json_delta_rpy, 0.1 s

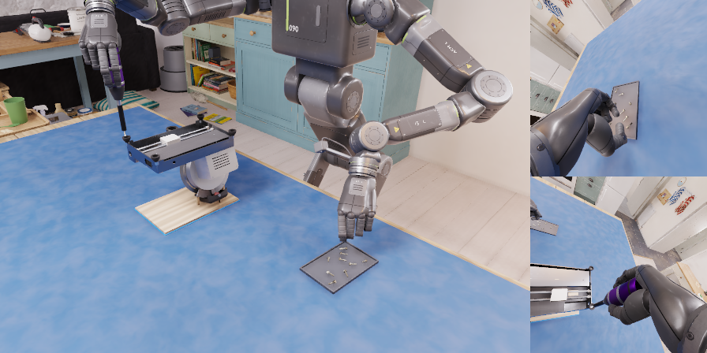R 633 -68 345, 0 1 -100, 57 82 1, 28, tips 16 27 124, 24 71 125, 6 70 125, -10 43 56, -22 42 51. L 389 414 41, 2 2 -100, -89 -45 -3, 4, tips 17 -33 107, 18 -61 108, 6 -44 75, -10 -40 66, -21 -39 60. Base. Camera 1058 834 621, -62 -62 -49, -71 70 0

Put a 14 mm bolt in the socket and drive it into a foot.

{"right": {"grip": 0.14}, "left": {"position": {"x": -0.1, "y": 0.0, "z": -1.1}}}
